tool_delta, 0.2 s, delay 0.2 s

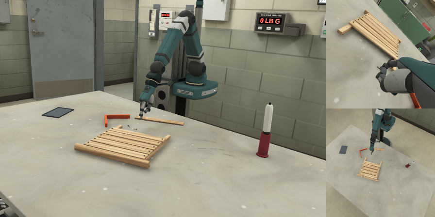R -57 446 1356, 4 100 6, -55 7 -83, 0, tips 33 78 95, 29 110 121, 5 41 64. Base. Camera 501, 2 29 96, 100 -6 0

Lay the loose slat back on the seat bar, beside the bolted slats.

R503479479500500500500t500500500i500500500m500500500 B500500500
